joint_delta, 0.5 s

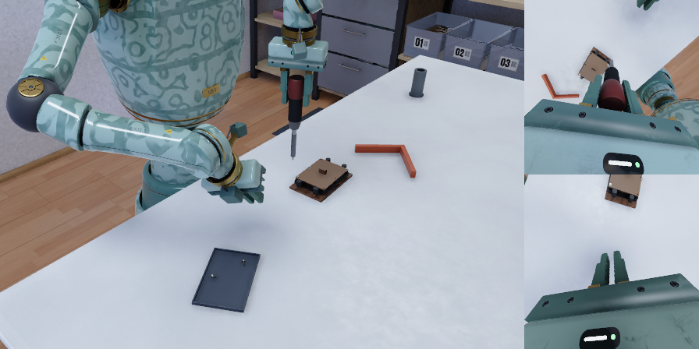R joints 59 52 -72 93 -99 68 -112, 470 -186 851, 0 61 -80, 87 40 30, 10. L joints 107 6 -101 89 -108 96 -13, 447 -31 1009, -1 0 -100, -90 -44 1, 34. Torso joints 331. Base. Camera 1022 -780 1446, -55 62 -55, 75 67 0

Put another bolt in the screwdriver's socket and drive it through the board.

R663426325414258648370501 L462528505450464511820490 B500500500
